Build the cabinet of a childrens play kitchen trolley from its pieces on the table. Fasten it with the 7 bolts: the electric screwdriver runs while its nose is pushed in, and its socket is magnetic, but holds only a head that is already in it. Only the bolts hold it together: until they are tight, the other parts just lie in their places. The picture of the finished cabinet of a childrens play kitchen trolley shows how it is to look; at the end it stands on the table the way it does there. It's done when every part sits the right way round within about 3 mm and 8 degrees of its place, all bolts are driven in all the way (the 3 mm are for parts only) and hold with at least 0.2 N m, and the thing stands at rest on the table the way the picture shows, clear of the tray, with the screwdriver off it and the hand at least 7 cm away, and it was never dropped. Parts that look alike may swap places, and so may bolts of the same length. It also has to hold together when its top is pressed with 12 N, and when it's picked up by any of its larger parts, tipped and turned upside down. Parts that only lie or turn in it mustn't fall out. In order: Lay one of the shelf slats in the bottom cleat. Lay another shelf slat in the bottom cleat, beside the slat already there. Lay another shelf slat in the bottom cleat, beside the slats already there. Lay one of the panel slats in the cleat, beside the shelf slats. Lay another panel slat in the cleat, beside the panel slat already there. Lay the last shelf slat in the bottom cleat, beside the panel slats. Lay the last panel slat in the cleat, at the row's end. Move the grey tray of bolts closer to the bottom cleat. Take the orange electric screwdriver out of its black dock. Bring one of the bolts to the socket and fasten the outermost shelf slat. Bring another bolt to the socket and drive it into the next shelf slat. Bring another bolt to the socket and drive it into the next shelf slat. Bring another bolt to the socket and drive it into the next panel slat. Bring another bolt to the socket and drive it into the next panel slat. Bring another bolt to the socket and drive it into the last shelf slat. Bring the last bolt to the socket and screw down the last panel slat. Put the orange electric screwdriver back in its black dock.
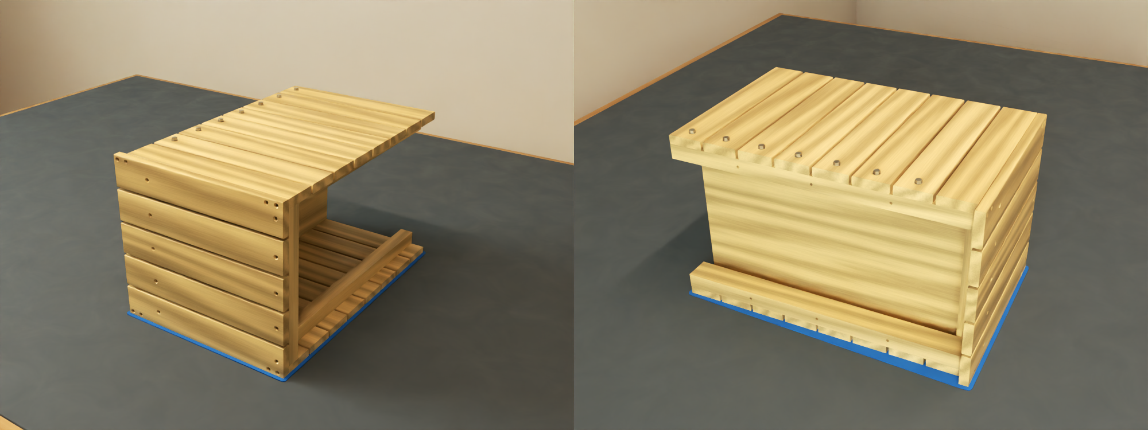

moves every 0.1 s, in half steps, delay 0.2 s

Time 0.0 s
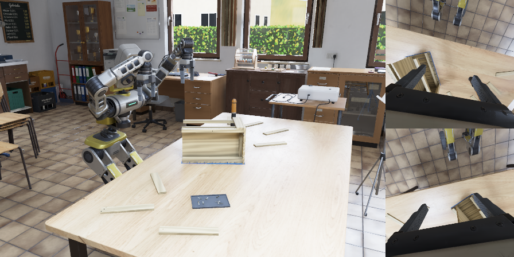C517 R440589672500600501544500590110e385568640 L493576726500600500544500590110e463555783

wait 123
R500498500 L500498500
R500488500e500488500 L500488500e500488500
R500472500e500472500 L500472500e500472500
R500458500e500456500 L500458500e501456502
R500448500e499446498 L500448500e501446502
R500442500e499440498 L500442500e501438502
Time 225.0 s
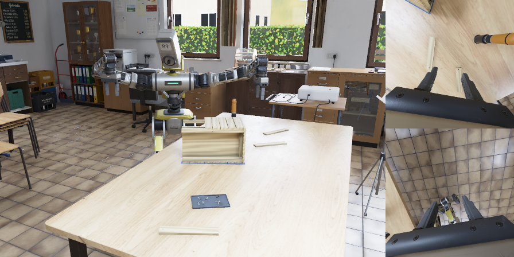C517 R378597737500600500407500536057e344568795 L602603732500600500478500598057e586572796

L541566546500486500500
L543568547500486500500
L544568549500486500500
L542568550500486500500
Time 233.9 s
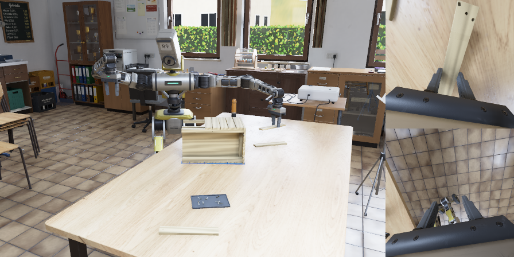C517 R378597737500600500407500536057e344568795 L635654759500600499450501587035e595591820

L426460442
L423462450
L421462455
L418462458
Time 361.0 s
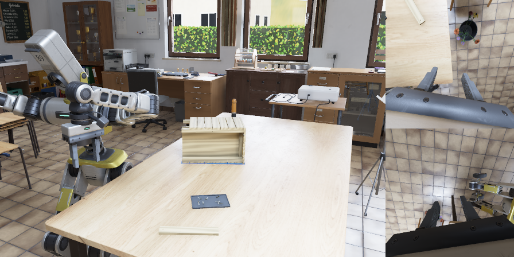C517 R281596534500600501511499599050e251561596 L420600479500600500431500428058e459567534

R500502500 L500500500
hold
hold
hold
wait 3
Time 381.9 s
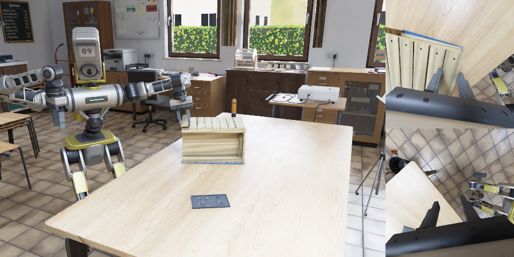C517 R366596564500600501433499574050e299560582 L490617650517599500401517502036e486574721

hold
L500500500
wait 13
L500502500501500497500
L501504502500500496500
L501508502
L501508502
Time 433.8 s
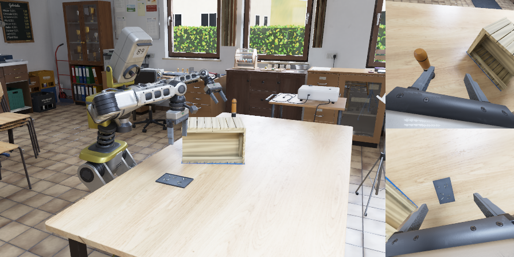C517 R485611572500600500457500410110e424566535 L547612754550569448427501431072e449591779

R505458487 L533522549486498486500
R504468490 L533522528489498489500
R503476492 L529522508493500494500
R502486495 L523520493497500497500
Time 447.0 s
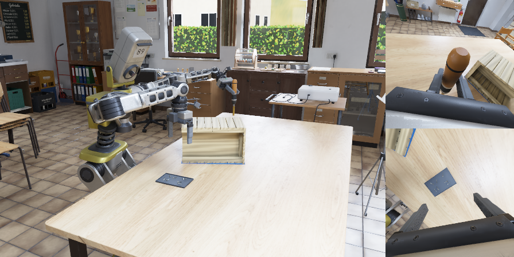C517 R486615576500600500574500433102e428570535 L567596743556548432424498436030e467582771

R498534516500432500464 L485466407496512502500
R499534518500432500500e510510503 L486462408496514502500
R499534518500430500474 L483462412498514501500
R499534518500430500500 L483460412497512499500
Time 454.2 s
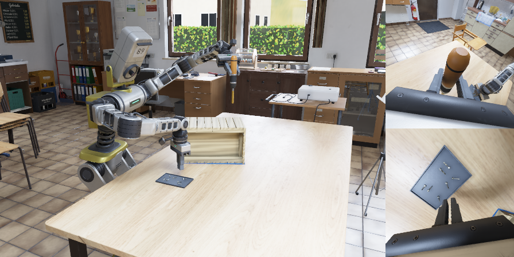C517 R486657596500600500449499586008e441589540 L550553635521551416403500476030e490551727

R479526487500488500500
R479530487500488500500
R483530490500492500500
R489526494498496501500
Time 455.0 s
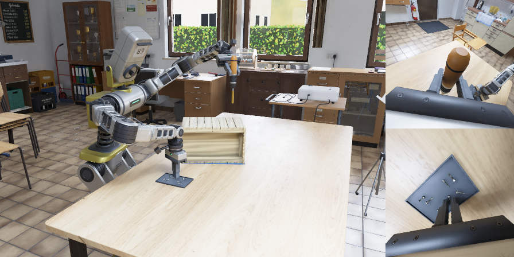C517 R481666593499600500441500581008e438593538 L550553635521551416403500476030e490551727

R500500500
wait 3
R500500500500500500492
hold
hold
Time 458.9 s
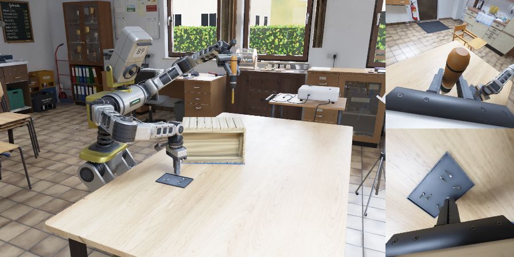C517 R482661595503600503448499585002e437591537 L550553635521551416403500476030e490551727

R556446542543568482500
R557448544548572485500
R559448543552572489500
R556448542557568496500
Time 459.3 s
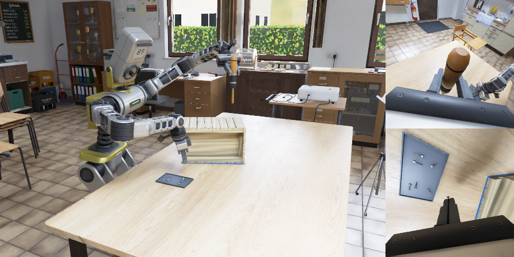C517 R493649603521595522489480597002e435590536 L550553635521551416403500476030e490551727

R555448540558564500500
R553448539560562503500e503510501
R552448537563560506500 Le498494501
R549448536567556509500
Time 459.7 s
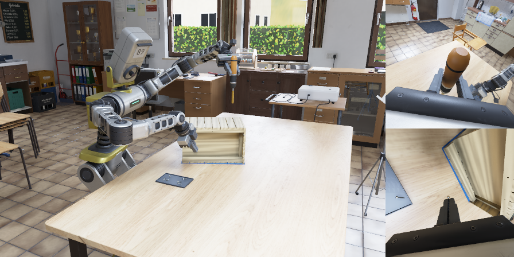C517 R506638612541581541535444575002e434593536 L550553635521551416403500476030e490551727

R549448534568552513500
R550452533571550516500
R550448533574548517500
R549448534575544519500
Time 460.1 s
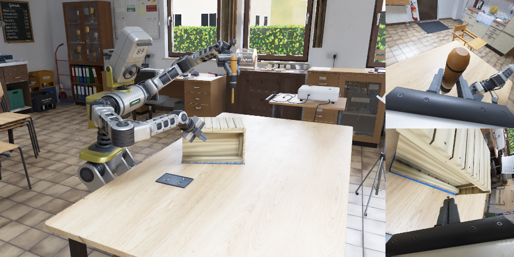C517 R517627620557561555561424521002e436596537 L550553635521551416403500476030e490550727

R547448535576542523500
R549448534579540524500
R550448531579536524500
R551452529576532523500
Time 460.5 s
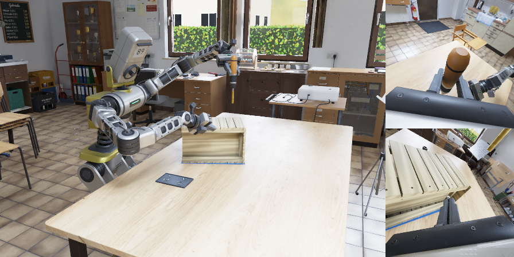C517 R528616627569538561569440459002e440605542 L550553635521551416403500476030e490550727

R550458527567528520500
R549470530551520514500
R547484530534512508500
R542496528517506504500
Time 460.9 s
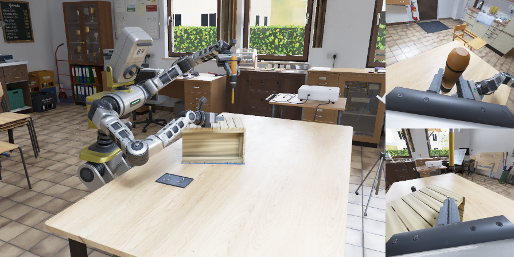C517 R539605633579517558561486422002e446621554 L550553635521551416403500476030e490550727

R533502523
R523502514
R513502510
hold
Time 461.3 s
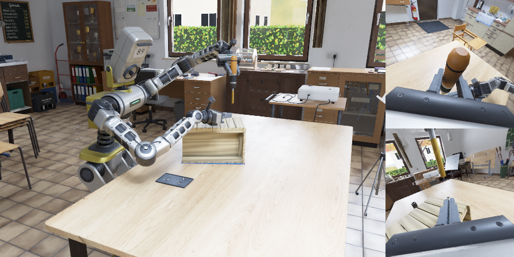C517 R548603639582511556556501417002e452625565 L550553635521551416403500476030e490550727

R501500502
hold
hold
hold
hold
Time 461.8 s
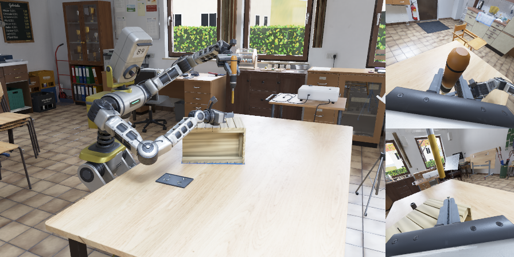C517 R550604640582511556556501417002e453624567 L550553635521551416403500476030e490550727

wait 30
L501508502
L501520502
L503534503
L504540505
L502536504
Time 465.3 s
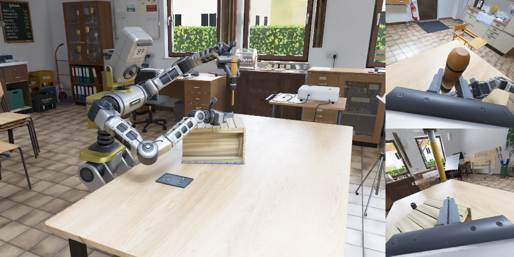C517 R550604640582511556556501417002e453624567 L550556635521551416403500476030e490551728

L501522502
L500510500
hold
L498498501
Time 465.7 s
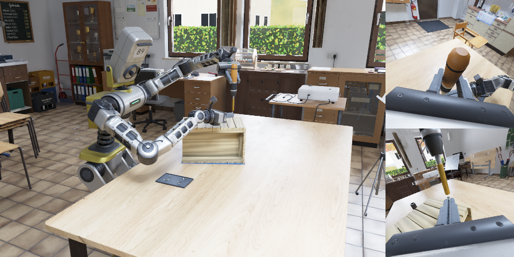C517 R550604640582511556556501417002e453624567 L551562636521551416403500476030e491554731

hold
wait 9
L497500499
L497502499
L497504499
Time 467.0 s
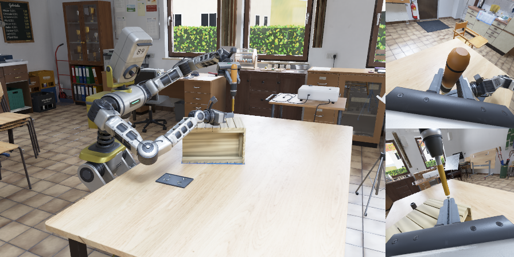C517 R550604640582511556556501417002e453624567 L551563636521551416403500476030e491555731

L497508499
L500510500
L500508500
L501508502
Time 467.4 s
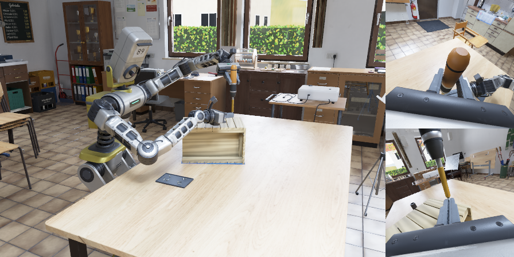C517 R550604640582511556556501417002e453624567 L550564635521551416403500476030e491555731

L498508501
hold
L500508500
L500510500
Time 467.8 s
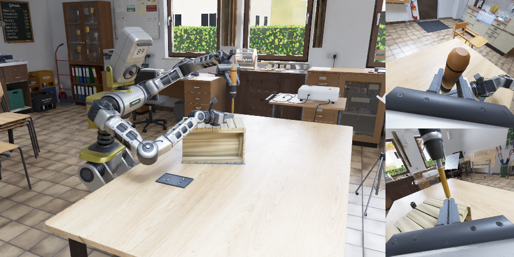C517 R550605640582512556556501417002e453624566 L550565635521550416403500476030e491556732

L500512500
L500514500
R498492501
L500512500
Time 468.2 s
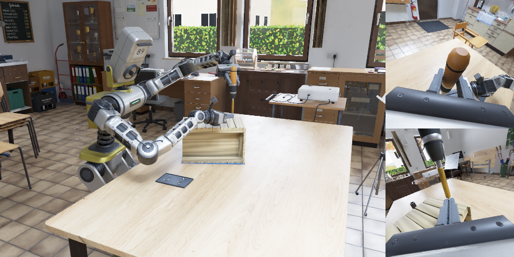C517 R550604640582512556556500417002e453624566 L550565635521550416403500476030e491556732

L499508498
L499504498
L499500498
L497498499
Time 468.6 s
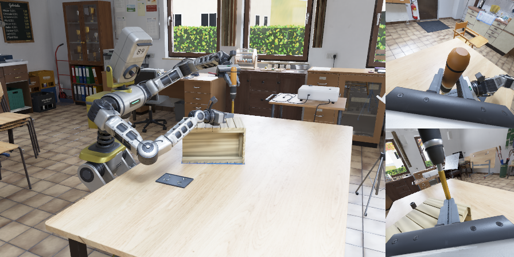C517 R550604640582512556556501417000e453624566 L551566636521550416403500476030e491556733

L497498499
hold
hold
hold
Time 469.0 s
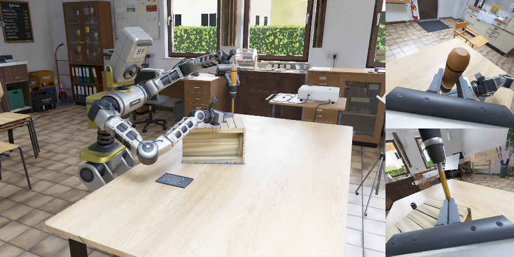C517 R550603641582511556556501417002e453624567 L550565636521551416403500476030e491556732

hold
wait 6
R500498500500500500514 L500500500
R500500500500500500505
L500498500
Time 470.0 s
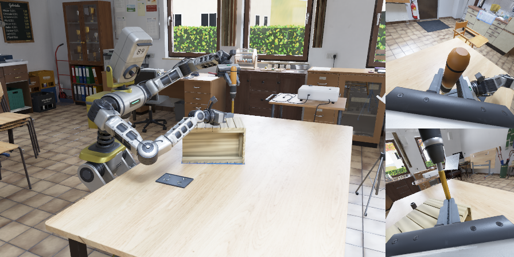C517 R550604640582511556556501417002e453624566 L550565636521551416403500476030e491556732

hold
R500504500500500500507
R497504499
R495502498500500500526 L500492500
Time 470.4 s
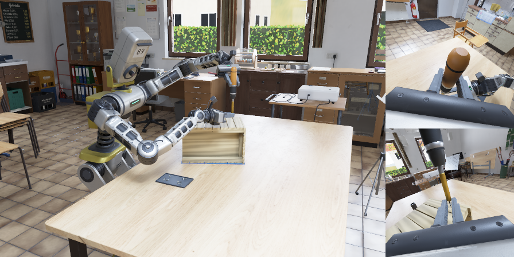C517 R550603640582511556556500417011e453624566 L550566635521551417403500476030e491556732

R488500492
R478500483500500500521
R469500478 L500502500
R464500476500500500507 L500510500
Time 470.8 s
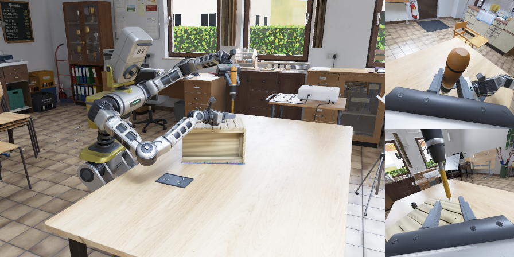C517 R548604639582511556556500417056e452625566 L550565635521551416403500476030e491556732

R467502479 L502524499
R476502484e482500477 L501536497
R485500491 L501540497
L501536497
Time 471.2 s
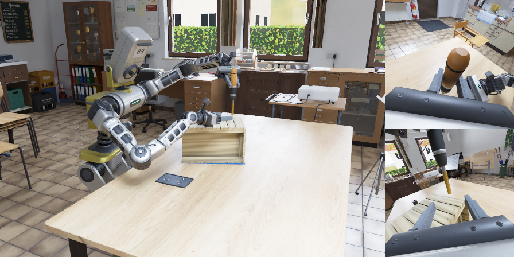C517 R541604634582511556556500417070e447627560 L551569635521551416403500476030e492557732

L502526499
L500516500
R500500500 L498506501
hold
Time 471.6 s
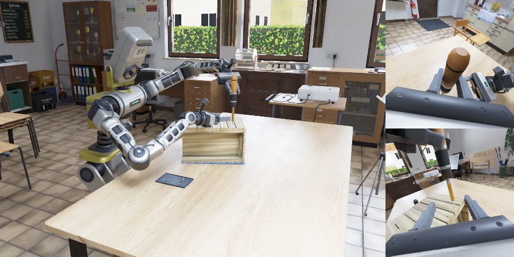C517 R540604634582511556556500417070e446627558 L551576635521551416403500476030e493560734

hold
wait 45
L498500501
L499502503
L499504503
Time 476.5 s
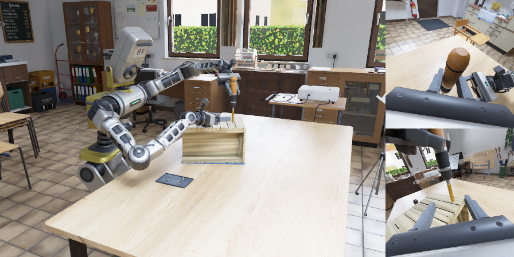C517 R540604634582511556556500417070e446627558 L551576635521551416403500476030e493560734

L499506503
L498508501
L498508501
L499508503
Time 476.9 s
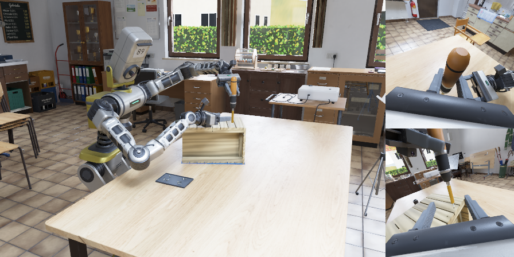C517 R540604634582511556556500417070e446627558 L551578635521551416403500476030e493561735

L499506503
hold
L500500500
hold
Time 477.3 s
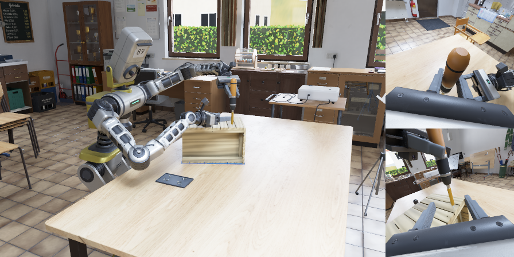C517 R540604634582511556556500417070e446627558 L551580635521551416403500476030e493562735

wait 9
L498502501
L498506501
L498508501
L497508499
L499506498
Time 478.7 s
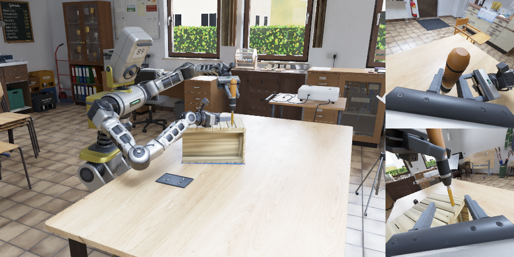C517 R540604634582511556556500417070e446627558 L551580635521551416403500476030e493562736

L500508500503500501500
L500512500
L500514500
L500516500e499498498
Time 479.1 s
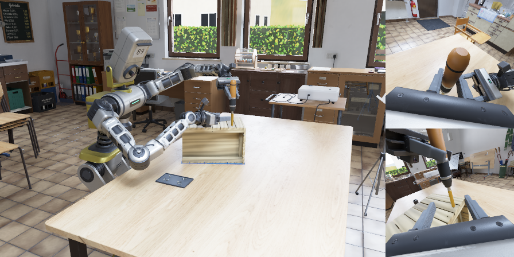C517 R540604634582511556556500417070e446627558 L550581635521551417403500476030e493562736

L500516500
L500516500
hold
hold
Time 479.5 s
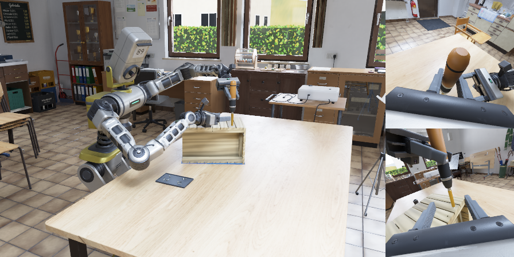C517 R540604634582511556556500417070e446627558 L550582635521551416403500475030e492562736

hold
hold
L500514500
L500516500
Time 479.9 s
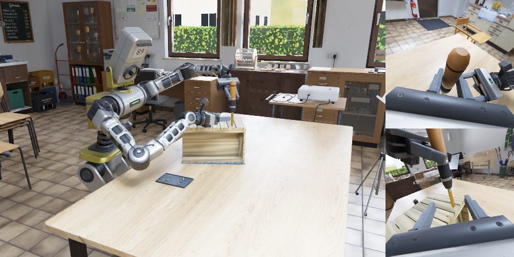C517 R540604634582511556556500417070e446627558 L550582635521551416403501475030e492562736

hold
hold
L500516500
hold
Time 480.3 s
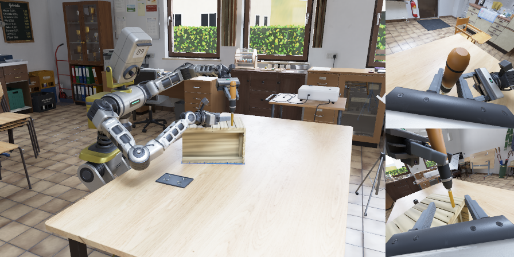C517 R540604634582511556556500417070e446627558 L550582635522550416403501475030e492562736

hold
hold
hold
hold
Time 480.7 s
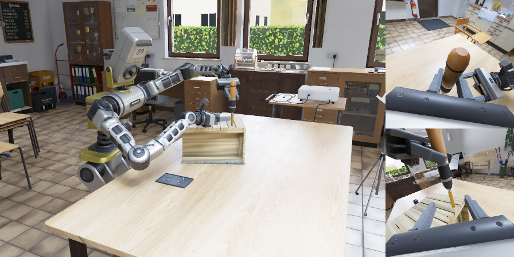C517 R540604634582511556556500417070e446627558 L550583635522550416403501475030e492562736

hold
hold
hold
L500516500503502503500
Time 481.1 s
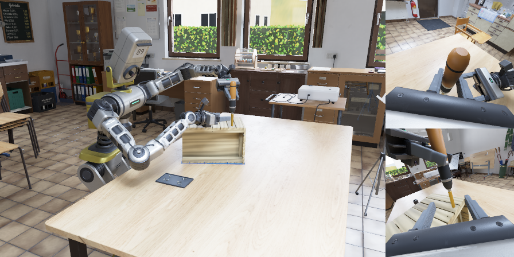C517 R540604634582511556556500417070e446627558 L550583635522550416403501475030e492562736

hold
L500518500
L500518500503500503500
hold
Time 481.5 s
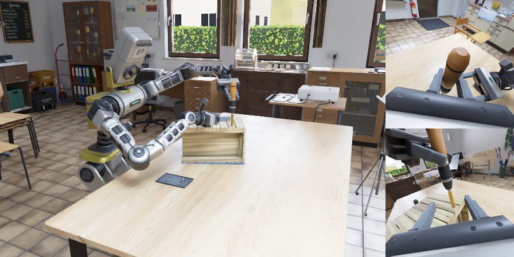C517 R540604634582511556556500417070e446627558 L550583635521551416403500476030e493562736

hold
hold
hold
hold
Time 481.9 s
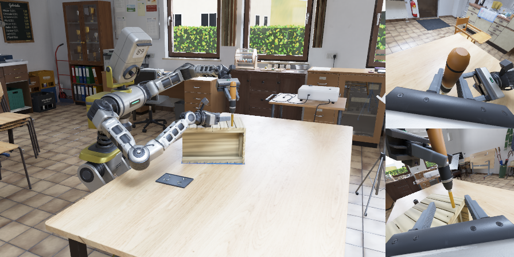C517 R540604634582511556556500417070e446627558 L550583635521551416403500476030e493562736

L500516500
hold
L500516500
hold
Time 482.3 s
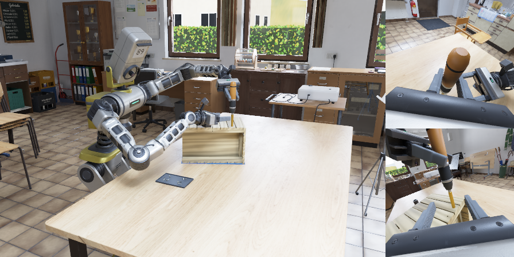C517 R540604634582511556556500417070e446627558 L550583635521551416403500476030e493563736

hold
L498516501
hold
hold
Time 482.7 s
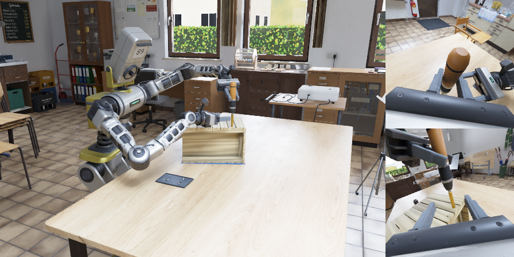C517 R540604634582511556556500417070e446627558 L550583635521551416403500476030e493563736

L500516500
hold
hold
L500516500
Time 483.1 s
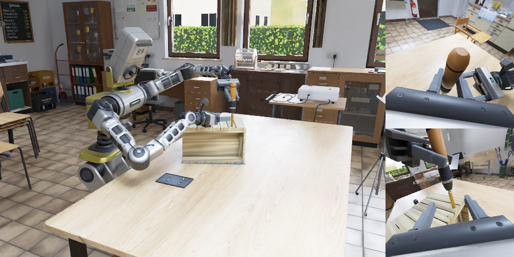C517 R540604634582511556556500417070e446627558 L550584635521551416403500476030e493563736

hold
L500516500
L500516500
L500518500
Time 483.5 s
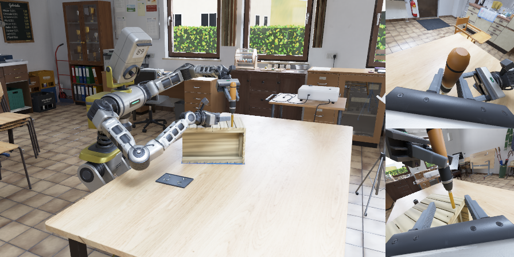C517 R540604634582511556556500417070e446627558 L550584635521551416403500476030e493563736

hold
L500518500
hold
hold
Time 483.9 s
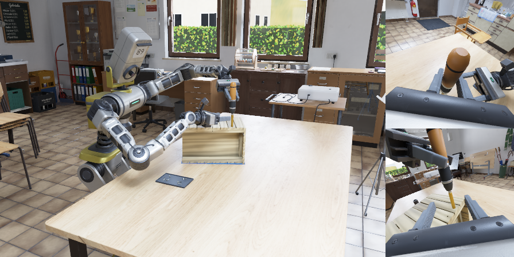C517 R540604634582511556556500417070e446627558 L550584635521551416403500476030e493563736

hold
hold
hold
hold
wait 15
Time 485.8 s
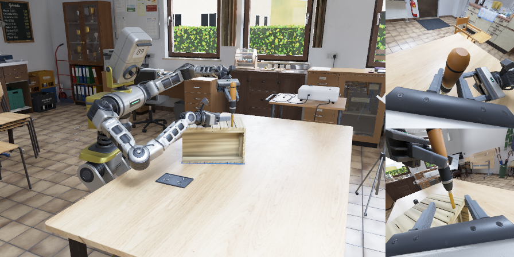C517 R540604634582511556556500417070e446627558 L550584635521551416403500476030e493563736

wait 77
R498496496 L500516500
R493490494501500502500 L500514500
R480476489505500511500 L500510500
R469462482508500520500 L500504500
R456452477514502535500 L498496501503500501500
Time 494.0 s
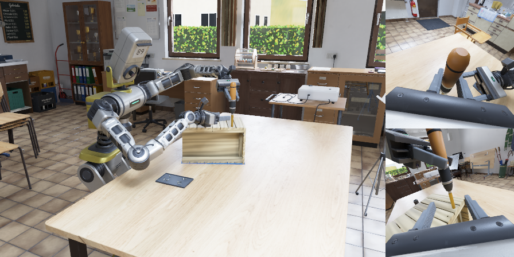C517 R539603633582511556556501417070e445626558 L550584635521551416403500476030e493563736

R444450475519504551500 L498486501
R435462475522510564500 L496474500500500500500
R428482473523516573482e507446480 L492456501
R424510473522522575500 L488448503
